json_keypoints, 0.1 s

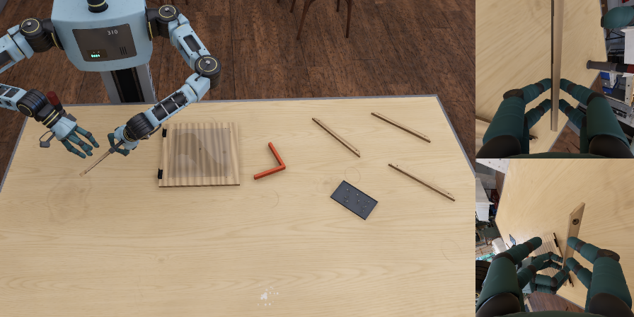R 487 -90 969, 38 57 -73, -43 -59 -68, 36, tips 19 -26 131, 19 26 131, -19 26 131, -19 -26 131. L 422 -7 899, -38 -49 -79, -58 -54 61, 6, tips 19 12 130, 19 -10 131, -19 -11 130, -19 11 130. Base. Camera 1338 253 1995, -57 11 -81, 18 98 1
{"right": {"points": [441.3, -158.6, 1056.4, 498.6, -73.9, 987.8, 474.8, -107.1, 949.6], "thumb": [18.7, -26.1, 130.9], "index": [18.6, 26.0, 130.7], "middle": [-18.6, 25.9, 130.7], "ring": [-18.6, -26.1, 130.8]}, "left": {"points": [466.9, 52.2, 992.8, 414.0, -13.6, 906.4, 429.0, 0.3, 890.6], "thumb": [18.6, 11.5, 129.7], "index": [18.6, -10.5, 130.6], "middle": [-18.6, -11.1, 130.4], "ring": [-18.6, 11.0, 130.3]}, "base": [0.0, 0.0, 0.000]}

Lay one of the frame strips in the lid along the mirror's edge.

{"right": {"points": [444.3, -144.2, 1041.5, 497.5, -54.6, 975.7, 476.9, -88.6, 936.4], "thumb": [18.7, -26.5, 130.9], "index": [18.6, 26.1, 130.7], "middle": [-18.6, 26.0, 130.6], "ring": [-18.6, -26.1, 130.7]}, "left": {"points": [477.6, 81.8, 993.6, 429.3, 7.3, 912.2, 438.0, 19.2, 898.7], "thumb": [18.6, -3.5, 122.7], "index": [18.6, 15.5, 115.6], "middle": [-18.6, 14.7, 115.5], "ring": [-18.6, -14.7, 115.5]}, "base": [0.0, 0.1, 0.000]}
